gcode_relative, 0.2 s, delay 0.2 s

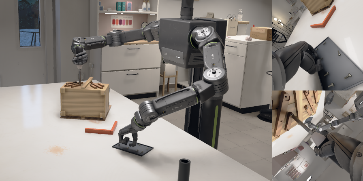R 582 -191 289, 78 60 -18, -62 76 -19, 0, tips 13 40 102, 16 47 104, 5 29 98, -11 39 103, -24 40 91. L 514 281 14, 0 0 -100, -51 86 0, 3, tips 15 -28 90, 15 -51 91, 6 -36 62, -9 -34 56, -18 -32 50. Base. Camera 1152 1484 622, -47 -84 -26, -88 48 4

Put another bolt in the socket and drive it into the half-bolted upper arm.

T1 M100 (thumb) -0.2 -0.9 1.0
T1 M100 (index) -0.2 2.6 2.3
T2 G91 G1 X-0.6 Y-0.7 Z-4.4
